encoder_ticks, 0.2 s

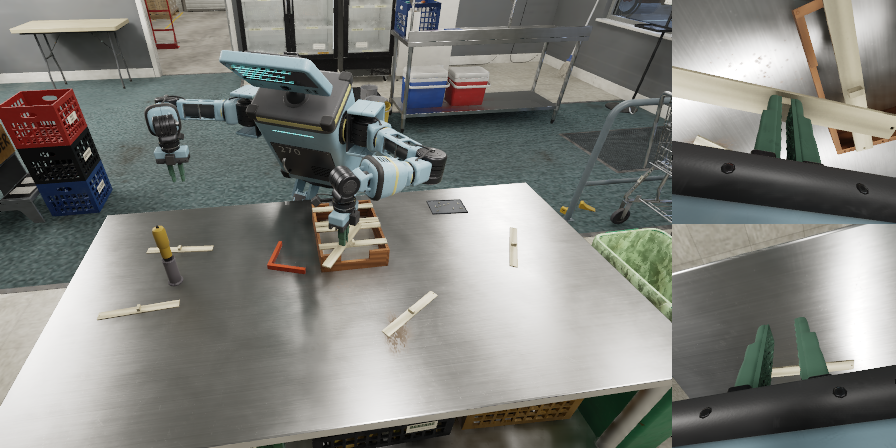R joints 121 76 -81 122 -84 99 16, 412 -371 942, 1 -1 -100, -50 86 -1, 22. L joints 120 60 -84 104 -89 96 -50, 505 332 922, 1 0 -100, -100 7 -1, 7. Torso joints 364. Base. Camera 1382 661 1681, -74 -30 -60, -37 93 0
3430,2915,1128,3436,1088,3171,2232,22,3418,2729,1091,3235,1038,3135,1484,7,364,0,0,2048

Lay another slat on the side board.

3428,2917,1127,3437,1088,3168,2231,22,3409,2771,1105,3290,1048,3144,1264,0,364,0,0,2048
